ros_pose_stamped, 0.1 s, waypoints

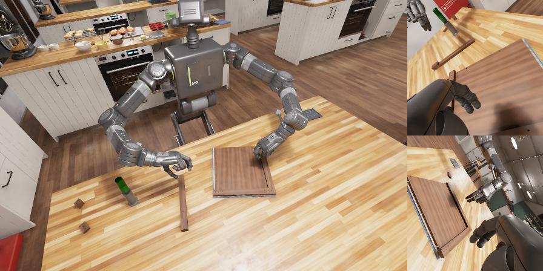R 511 -296 189, 35 30 -89, -5 95 30, 49, tips 15 15 124, 24 78 126, 6 79 125, -10 40 66, -21 39 60. L 540 107 109, -1 0 -100, 17 98 0, 45, tips 15 -17 124, 23 -77 125, 6 -77 125, -10 -40 66, -21 -39 60. Base. Camera 1006 -374 850, -68 26 -69, 42 91 -7
right_pose: {position: {x: 0.5109, y: -0.2964, z: 0.1888}, orientation: {x: 0.004, y: 0.972, z: 0.154, w: 0.179}}
right_gripper: {position: 0.0487}
right_thumb: {thumb_x: 0.0146, thumb_y: 0.0150, thumb_z: 0.1245}
right_index: {index_x: 0.0236, index_y: 0.0783, index_z: 0.1259}
right_middle: {middle_x: 0.0064, middle_y: 0.0791, middle_z: 0.1255}
right_ring: {ring_x: -0.0102, ring_y: 0.0401, ring_z: 0.0658}
right_little: {little_x: -0.0213, little_y: 0.0394, little_z: 0.0597}
left_pose: {position: {x: 0.5402, y: 0.1074, z: 0.1093}, orientation: {x: -0.088, y: -0.996, z: 0.000, w: 0.006}}
left_gripper: {position: 0.0448}
left_thumb: {thumb_x: 0.0147, thumb_y: -0.0169, thumb_z: 0.1243}
left_index: {index_x: 0.0233, index_y: -0.0766, index_z: 0.1255}
left_middle: {middle_x: 0.0063, middle_y: -0.0768, middle_z: 0.1252}
left_ring: {ring_x: -0.0101, ring_y: -0.0402, ring_z: 0.0657}
left_little: {little_x: -0.0214, little_y: -0.0390, little_z: 0.0595}
base: {forward: 0.0000, left: 0.0000, turn_left: 0.000}

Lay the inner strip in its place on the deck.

right_pose: {position: {x: 0.5125, y: -0.3086, z: 0.1522}, orientation: {x: 0.068, y: 0.989, z: 0.085, w: 0.099}}
right_gripper: {position: 0.0484}
right_thumb: {thumb_x: 0.0148, thumb_y: 0.0152, thumb_z: 0.1245}
right_index: {index_x: 0.0236, index_y: 0.0784, index_z: 0.1258}
right_middle: {middle_x: 0.0063, middle_y: 0.0785, middle_z: 0.1254}
right_ring: {ring_x: -0.0103, ring_y: 0.0410, ring_z: 0.0654}
right_little: {little_x: -0.0207, little_y: 0.0394, little_z: 0.0591}
left_pose: {position: {x: 0.5402, y: 0.1077, z: 0.1094}, orientation: {x: -0.086, y: -0.996, z: 0.001, w: 0.009}}
left_gripper: {position: 0.0443}
left_thumb: {thumb_x: 0.0148, thumb_y: -0.0165, thumb_z: 0.1243}
left_index: {index_x: 0.0233, index_y: -0.0767, index_z: 0.1255}
left_middle: {middle_x: 0.0062, middle_y: -0.0763, middle_z: 0.1252}
left_ring: {ring_x: -0.0101, ring_y: -0.0404, ring_z: 0.0648}
left_little: {little_x: -0.0214, little_y: -0.0392, little_z: 0.0589}
base: {forward: 0.0001, left: -0.0001, turn_left: 0.000}
